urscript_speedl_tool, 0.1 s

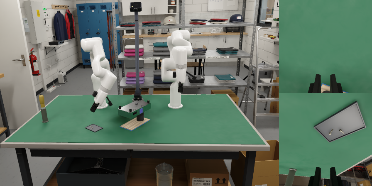R -354 655 1639, -54 83 -13, 26 1 -97, 14. L 271 528 1640, 0 100 0, -26 0 -97, 14. Camera 797, -1 32 95, 100 3 0

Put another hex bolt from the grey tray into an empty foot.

speedl(in_tool([-0.010, 0.024, 0.104, 0.25, 0.37, 0.52]), a=5) # right
rq_move(215) # right
speedl(in_tool([0.000, 0.000, 0.000, 0.00, 0.00, 0.00]), a=5) # left
rq_move(214) # left
